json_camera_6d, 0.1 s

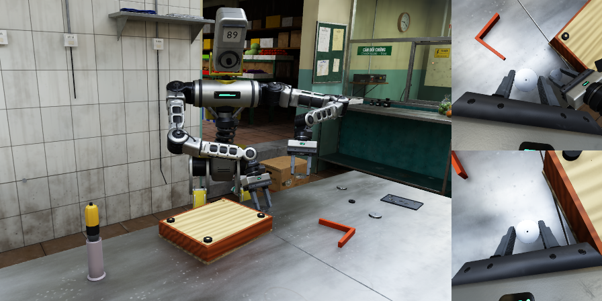R 146 216 1390, 26 95 -19, -84 12 -53, 47. L 285 83 1368, -13 96 -26, -97 -7 22, 47. Base. Camera 587, 2 -97 -25
{"right": {"position": [0.146, 0.216, 1.390], "rotation": [0.475, -0.294, -0.829, -0.842, 0.122, -0.526], "gripper": 0.047}, "left": {"position": [0.285, 0.083, 1.368], "rotation": [-0.188, -0.279, -0.942, -0.974, -0.072, 0.216], "gripper": 0.047}, "base": [0.000, 0.000, 0.000]}

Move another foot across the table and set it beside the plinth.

{"right": {"position": [0.147, 0.228, 1.393], "rotation": [0.476, -0.295, -0.829, -0.841, 0.122, -0.526], "gripper": 0.038}, "left": {"position": [0.285, 0.083, 1.368], "rotation": [-0.188, -0.279, -0.942, -0.974, -0.072, 0.216], "gripper": 0.037}, "base": [0.000, 0.000, 0.000]}
